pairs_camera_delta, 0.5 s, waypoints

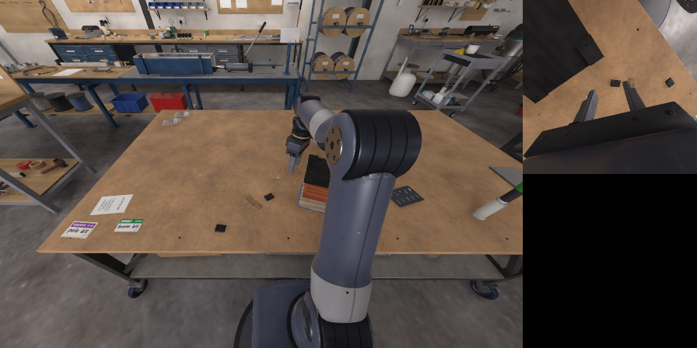R 129 -34 684, -7 78 62, -54 50 -68, 48. Base. Head 0 45. Camera 698, 0 -70 -71

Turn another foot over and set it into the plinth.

position x=-152 y=+28 z=+38 rotation rx=-19.9 ry=+21.4 rz=+17.6 grip=+7 | base forward=+0 left=+0 turn_left=+0.0
